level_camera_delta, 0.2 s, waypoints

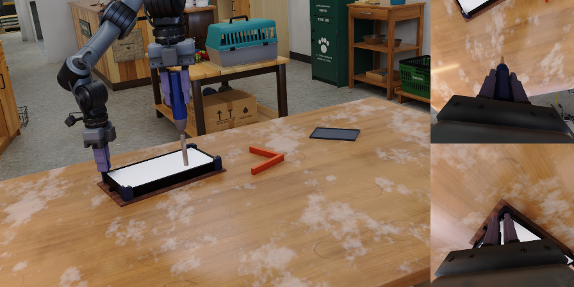R -369 522 1312, -1 100 0, 19 1 98, 12. L -109 277 1058, 0 100 -1, 100 0 -4, 30. Base. Camera 583, -3 35 94, 100 10 0

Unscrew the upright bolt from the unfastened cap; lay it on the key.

R500500500500500500493 L500499500499500499470 B500500500
